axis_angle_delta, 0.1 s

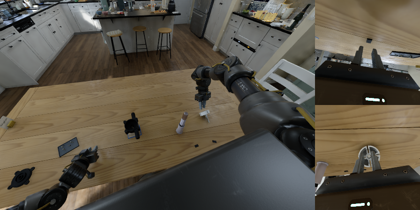R 471 -532 828, -41 -3 -91, 8 -100 0, 21. L 446 284 800, 74 -7 -67, 9 100 0, 26. Base. Camera 121 -26 1483, 59 -22 -78, -35 -94 0

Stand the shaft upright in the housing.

right position: -0.8 -0.2 -0.9; rotation: -0.72 -0.31 -0.61 0.4
left position: 0.0 0.0 0.0
